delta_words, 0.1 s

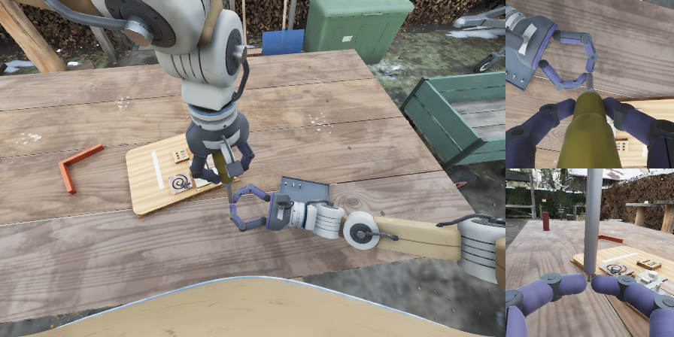R -57 484 212, -98 0 19, 19 0 98, 3, tips 0 -11 129, 0 9 130. L -51 346 210, 0 100 -1, -92 -1 -40, 22, tips 0 19 145, 0 -19 146. Base. Head 0 57. Camera 584, 0 84 54, 100 0 0

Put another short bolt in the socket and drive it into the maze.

R right 3 tipaway 0 open 8t500497500i500505500 L left 1 up 3 away 1 close 15t500471485i500542474 B500500500
